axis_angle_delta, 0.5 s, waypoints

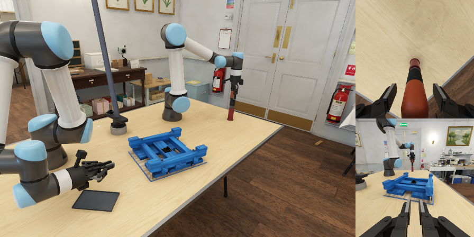R 424 -326 115, -1 100 -10, 100 0 0, 16. L 376 719 188, 2 2 -100, -64 77 0, 70. Camera 1106 -685 624, -62 69 -38, 73 68 4

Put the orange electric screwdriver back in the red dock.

right position: 0.0 0.0 0.0; rotation: 0.92 0.39 -0.01 0.1
left position: -0.1 -0.2 5.0
